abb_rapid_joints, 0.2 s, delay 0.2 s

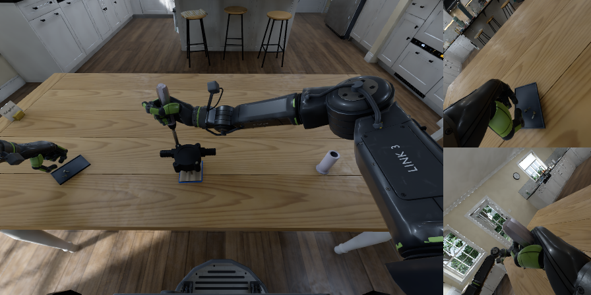R joints 93 7 -120 77 -111 -34 -65, 473 213 274, -50 86 0, 86 50 5, 0, tips 35 65 102, 20 40 66, 5 39 67, -9 33 62, -22 32 59. L joints 24 59 -2 58 76 -69 -46, 470 596 42, -5 2 -100, -96 27 5, 2, tips 18 -34 106, 18 -60 108, 6 -44 74, -9 -40 66, -21 -39 59. Torso joints 384. Base. Head 0 50. Camera 100 4 588, 64 0 -77, 0 -100 0
T_ROB_R: MoveAbsJ [93.0,7.3,-119.5,77.1,-110.9,-33.6,-64.9], vmax, fine, tool0;
T_ROB_R: g_MoveTo 0.0;
T_ROB_R: Set_thumb [34.5,65.4,101.8];
T_ROB_R: Set_index [20.2,39.7,66.5];
T_ROB_R: Set_middle [5.2,38.8,66.5];
T_ROB_R: Set_ring [-9.2,33.5,61.9];
T_ROB_R: Set_little [-22.2,32.4,59.0];
T_ROB_L: MoveAbsJ [23.8,58.7,-2.1,57.8,76.5,-68.5,-45.8], vmax, fine, tool0;
T_ROB_L: g_MoveTo 2.2;
T_ROB_L: Set_thumb [17.7,-34.4,106.3];
T_ROB_L: Set_index [18.2,-59.5,107.7];
T_ROB_L: Set_middle [6.4,-43.7,74.3];
T_ROB_L: Set_ring [-9.5,-39.9,65.7];
T_ROB_L: Set_little [-21.4,-38.9,59.3];
Set_torso [383.8];
Set_base [0.0,0.0,0.0];
Set_head [0.0,49.9];

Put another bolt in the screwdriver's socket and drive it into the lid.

T_ROB_R: MoveAbsJ [93.2,7.8,-119.8,77.5,-111.1,-33.6,-64.9], vmax, fine, tool0;
T_ROB_R: Set_thumb [33.7,68.2,99.2];
T_ROB_R: Set_index [20.4,44.7,56.4];
T_ROB_R: Set_middle [6.2,44.8,54.5];
T_ROB_R: Set_ring [-10.4,44.5,54.9];
T_ROB_R: Set_little [-21.6,40.6,50.3];
T_ROB_L: MoveAbsJ [23.7,58.7,-2.0,57.9,76.5,-68.5,-45.7], vmax, fine, tool0;
T_ROB_L: g_MoveTo 2.3;
T_ROB_L: Set_thumb [17.9,-34.7,106.5];
T_ROB_L: Set_index [18.3,-59.3,107.6];
T_ROB_L: Set_middle [6.3,-43.7,74.5];
T_ROB_L: Set_ring [-9.6,-39.9,65.6];
T_ROB_L: Set_little [-21.2,-38.8,59.3];
Set_base [0.0,0.1,0.0];
